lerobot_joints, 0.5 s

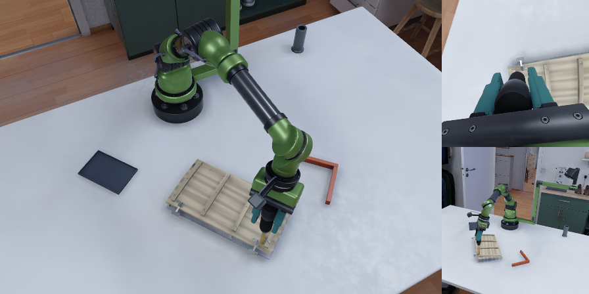R joints -1 42 7 59 -46 86 -140, 569 -11 188, 16 -24 -96, -81 -58 1, 39. Camera 854 -260 967, -53 26 -81, 45 90 0
{"j1.pos": -0.7, "j2.pos": 42.0, "j3.pos": 7.3, "j4.pos": 59.2, "j5.pos": -45.6, "j6.pos": 85.8, "j7.pos": -139.6, "grip.pos": 41}

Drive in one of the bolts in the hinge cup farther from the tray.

{"j1.pos": -0.7, "j2.pos": 42.0, "j3.pos": 7.3, "j4.pos": 59.0, "j5.pos": -45.6, "j6.pos": 86.1, "j7.pos": -139.8, "grip.pos": 0}
